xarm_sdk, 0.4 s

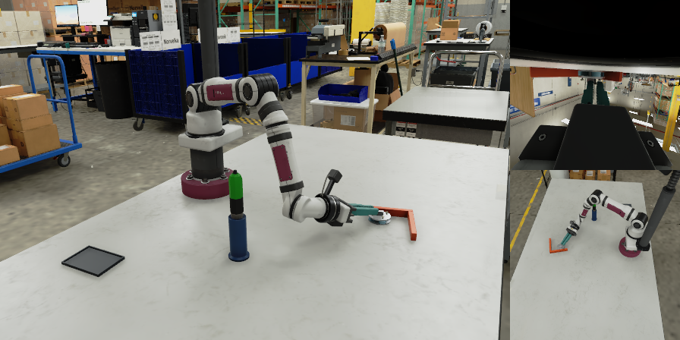R 507 20 32, 48 83 -28, -86 51 3, 6. Camera 748 -943 504, -49 80 -35, 86 51 -3
arm.set_servo_cartesian([506.7, 20.3, 31.6, 173.2, 73.4, -126.9])
arm.set_gripper_position(64)

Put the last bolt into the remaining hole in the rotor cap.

arm.set_servo_cartesian([506.7, 20.3, 28.5, 170.8, 74.1, -129.2])
arm.set_gripper_position(0)
